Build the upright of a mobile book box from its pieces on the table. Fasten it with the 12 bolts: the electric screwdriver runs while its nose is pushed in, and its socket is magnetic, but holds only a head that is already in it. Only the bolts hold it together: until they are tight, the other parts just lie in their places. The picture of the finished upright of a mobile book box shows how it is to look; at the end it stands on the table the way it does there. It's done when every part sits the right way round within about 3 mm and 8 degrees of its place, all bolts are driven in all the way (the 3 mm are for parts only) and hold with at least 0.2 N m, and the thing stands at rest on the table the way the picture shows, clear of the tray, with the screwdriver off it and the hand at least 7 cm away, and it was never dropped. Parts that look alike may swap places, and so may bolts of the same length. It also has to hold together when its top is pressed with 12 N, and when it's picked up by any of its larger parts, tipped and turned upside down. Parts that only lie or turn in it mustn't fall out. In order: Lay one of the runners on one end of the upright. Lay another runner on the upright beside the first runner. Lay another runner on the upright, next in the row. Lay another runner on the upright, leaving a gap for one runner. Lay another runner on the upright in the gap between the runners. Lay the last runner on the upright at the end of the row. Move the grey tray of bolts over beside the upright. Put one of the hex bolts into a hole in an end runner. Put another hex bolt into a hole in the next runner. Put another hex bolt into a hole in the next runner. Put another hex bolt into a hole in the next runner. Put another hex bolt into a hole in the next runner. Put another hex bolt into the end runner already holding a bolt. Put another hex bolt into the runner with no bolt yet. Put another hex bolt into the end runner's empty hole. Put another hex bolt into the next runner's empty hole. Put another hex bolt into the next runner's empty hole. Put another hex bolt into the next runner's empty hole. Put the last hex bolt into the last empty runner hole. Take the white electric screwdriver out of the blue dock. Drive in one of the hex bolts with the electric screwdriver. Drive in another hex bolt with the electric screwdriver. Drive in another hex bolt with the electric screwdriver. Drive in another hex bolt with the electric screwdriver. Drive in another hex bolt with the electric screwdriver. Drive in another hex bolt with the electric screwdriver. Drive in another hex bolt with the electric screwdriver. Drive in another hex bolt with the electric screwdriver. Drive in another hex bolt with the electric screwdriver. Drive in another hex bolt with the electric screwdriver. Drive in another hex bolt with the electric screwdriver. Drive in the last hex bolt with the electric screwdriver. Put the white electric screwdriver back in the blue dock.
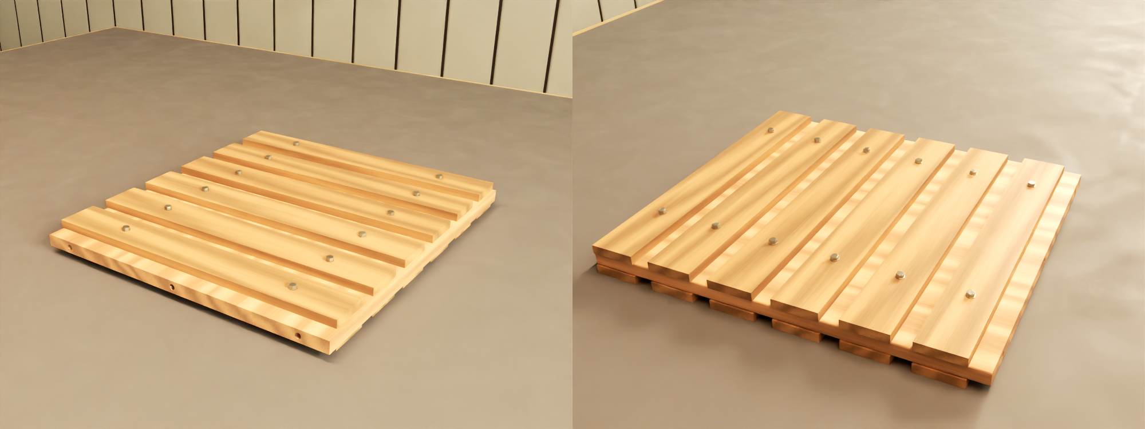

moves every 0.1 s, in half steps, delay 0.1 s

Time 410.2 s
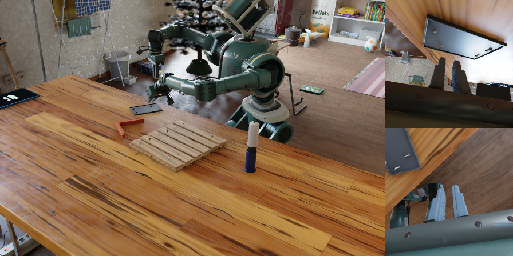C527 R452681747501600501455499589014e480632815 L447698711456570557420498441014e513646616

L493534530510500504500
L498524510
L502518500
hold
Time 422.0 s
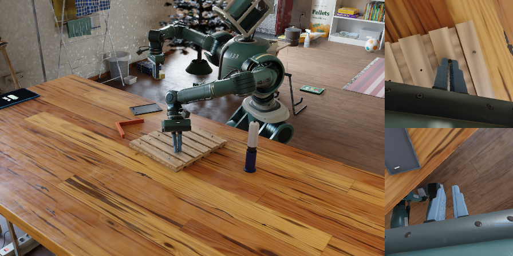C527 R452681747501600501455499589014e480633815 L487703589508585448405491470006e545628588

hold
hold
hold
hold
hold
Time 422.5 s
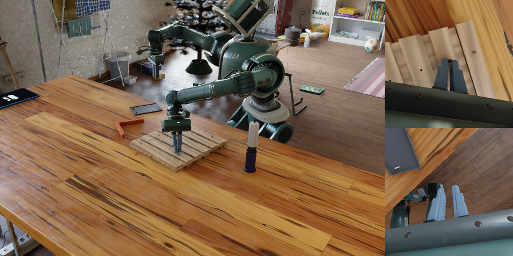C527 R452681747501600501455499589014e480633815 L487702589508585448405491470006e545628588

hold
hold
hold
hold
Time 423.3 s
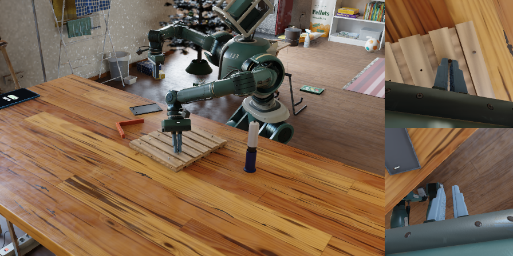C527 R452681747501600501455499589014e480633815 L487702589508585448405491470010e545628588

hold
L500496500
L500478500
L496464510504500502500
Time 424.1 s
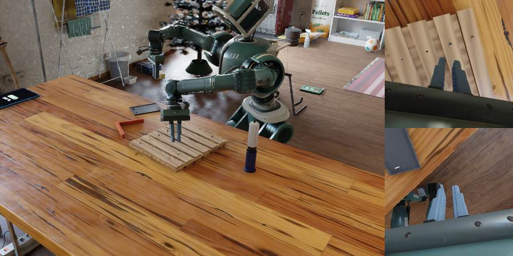C527 R452681747501600501455499589014e480633815 L484695600504591460405491470014e546625589

L473508609534500509500e475504513
L473506609536502510500
L473502605536502510500
L474502603536500512500
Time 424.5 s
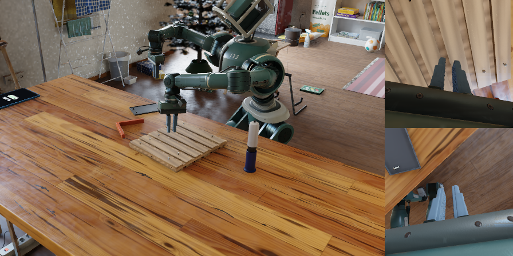C527 R452681747501600501455499589014e480633815 L478696624497599484406492468014e541626591

L473504605536500512500
L473506607536500510500e473518513
L473504609536500510500
L471504611536502510500
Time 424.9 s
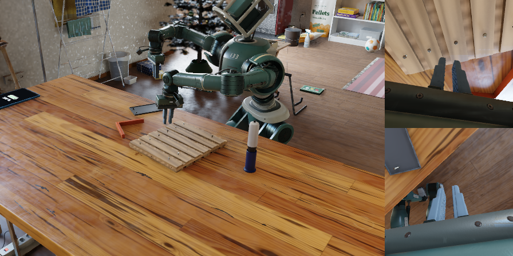C527 R452681747501600501455499589014e480633815 L472697647489599510406493466014e536630593

L473504609536502510500
L473504607536500510500
L473502605536500510500e471530521
Re500502500 L475500605536502510500
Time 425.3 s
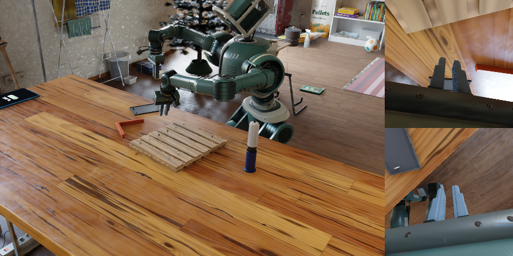C527 R452681747501600501455499589014e480633815 L466698671483592535406496465014e529637598

L476500603536502512500
L476500601536500510500e473542529
Re500498500 L474494601536500510500
L476502597534500509500e472546537
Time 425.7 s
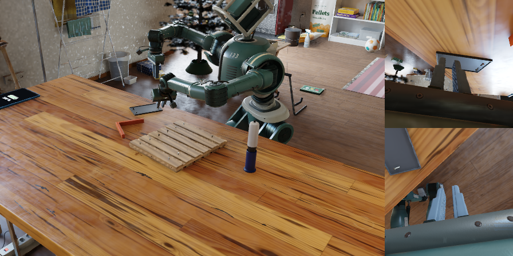C527 R452681747501600501455499589014e480633815 L460697693477578558406499465014e522645604

L478520581528500507500
L483526559520502507500
L493534532
L496528510504500502500
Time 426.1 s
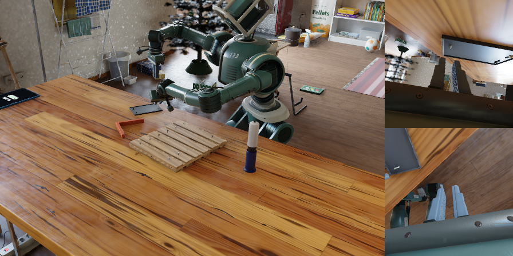C527 R452681747501600501455499589014e480633815 L456701709474565571406500466014e517655611

L498516502
hold
hold
hold
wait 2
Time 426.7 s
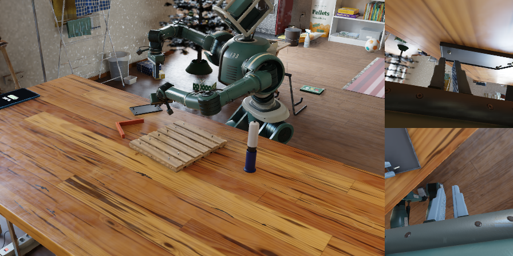C527 R452681747501600501455499589014e480633815 L456704710474564572406500465014e517658612

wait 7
L504502502
L508508504500498500500
L506510504
L502510502
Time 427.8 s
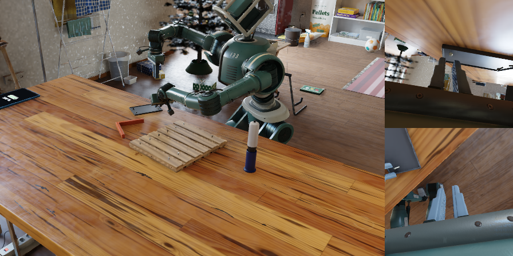C527 R452681747501600501455499589014e480633815 L457705710473565572406500465014e517658612

L502510500
L500508500
L500504498
L500502500
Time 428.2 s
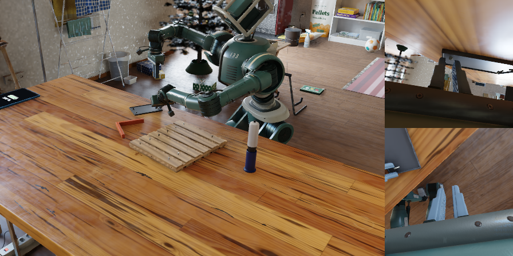C527 R452681747501600501455499589014e480633815 L457707711473564571406500465014e517659612

L498502498
L494502498
L492500498
L490500498
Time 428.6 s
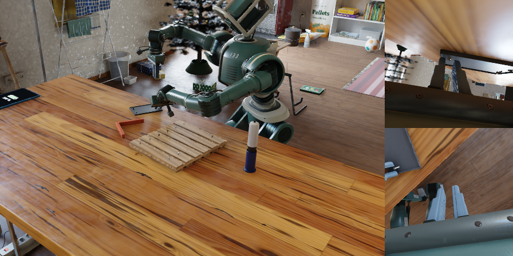C527 R452681747501600501455499589014e480633815 L456707710473564572406500465014e517660612

L492500498
L498502498
L500504498
L502506500
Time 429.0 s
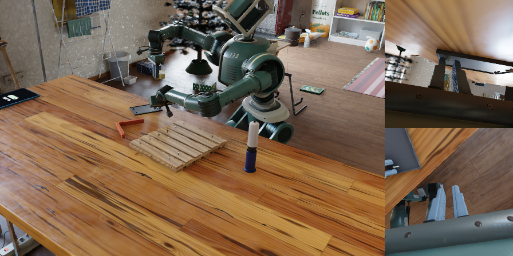C527 R452681747501600501455499589014e480633815 L455707710473565572406500465014e517660613

L502506500
hold
hold
L500504500500500500486
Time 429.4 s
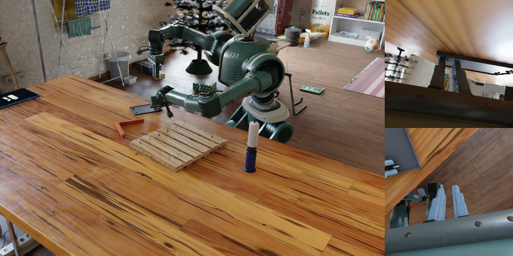C527 R452681747501600501455499589014e480633815 L456708710473564572406500465014e517661613

hold
hold
L500504498498500498500
hold
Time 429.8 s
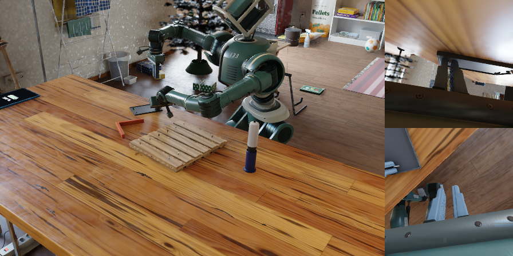C527 R452681747501600501455499589014e480633815 L456708710473564572406500465006e517661613

hold
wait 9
L500494498
L500476498
L503452488496500500500
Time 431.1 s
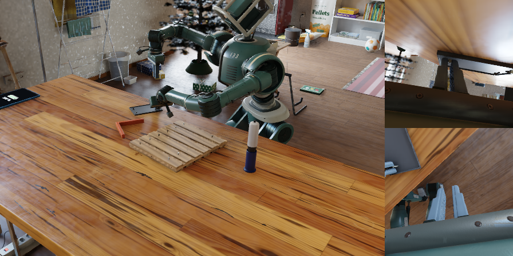C527 R452682747501600501455499589014e480633815 L456707709473565571406501465006e517660613

L514440465490500500500
L523446439482500497500
L530466415474500495500
L534484399468498493500e536438456
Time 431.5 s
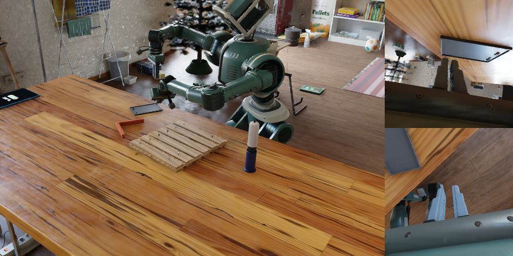C527 R452681747501600501455499589014e480633815 L459695700474572565407498464006e519651607

Re500506500 L537492391464498490500
L537496389460500490500e538446466
L539500388456500490500
L539498388454500490500
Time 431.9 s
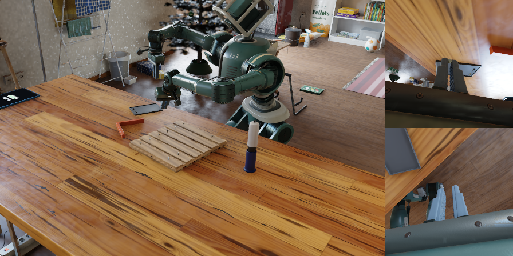C527 R452681747501600501455499589014e480633815 L467693677478588543407494464006e528639598

L541508388454500488500
L539510388452500488500
L541506388450500488500e524462493
L541504390453500486500
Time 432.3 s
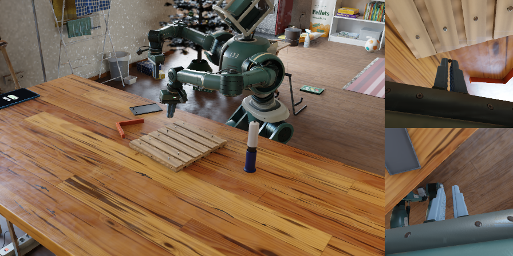C527 R452681747501600501455499589014e480632815 L476694652485598511406490467006e535630594

L539502390455500486500
L537500387455500486500
L539498390456500488500e524478493
L541496390460500488500
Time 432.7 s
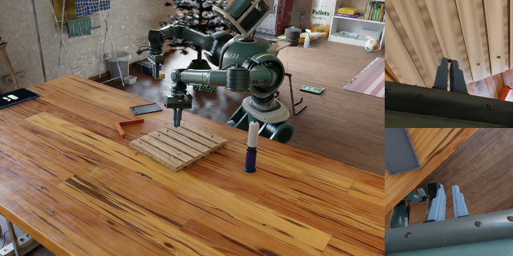C527 R452681747501600501455499589014e480633815 L485694629495597478405488471006e540625592

L541496388462500488500
L539502394466498489500
L534512409472498491500
L525522435480500493500
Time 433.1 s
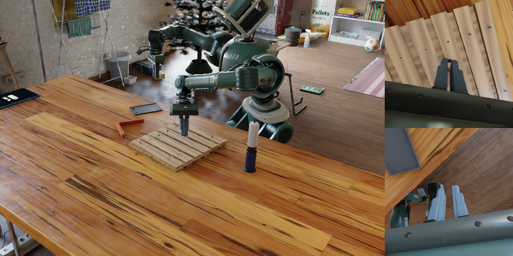C527 R452681747501600501455499589014e480633815 L493694606502589454404489473006e548623588

L513528467488502495500
L503526488e494504502
L498518496
L498508498
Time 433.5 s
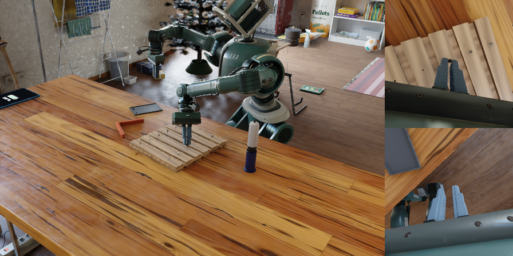C527 R452682747501600501455499589014e480634815 L496699599504585448404489474006e550625587

hold
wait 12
L500502500
L502506500
L502508500
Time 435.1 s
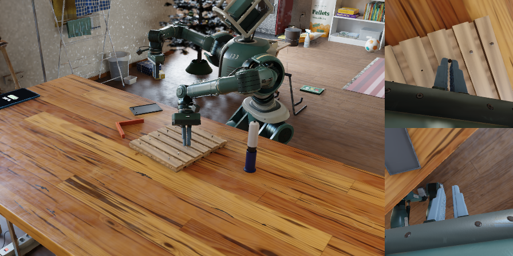C527 R452681747501600501455499589014e480634815 L495700599504585448404489474006e549625587

L500506500
L500504500
hold
L500502500
